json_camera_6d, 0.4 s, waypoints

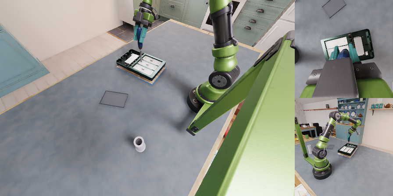R -50 -335 594, -30 80 51, -80 -50 32, 33. Camera 533, 0 -55 -84
{"arm": {"position": [-0.050, -0.335, 0.594], "rotation": [-0.515, 0.316, -0.797, -0.803, -0.503, 0.319], "gripper": 0.033}}

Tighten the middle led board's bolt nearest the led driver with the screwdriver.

{"arm": {"position": [-0.050, -0.334, 0.595], "rotation": [-0.515, 0.316, -0.797, -0.803, -0.503, 0.320], "gripper": 0.000}}
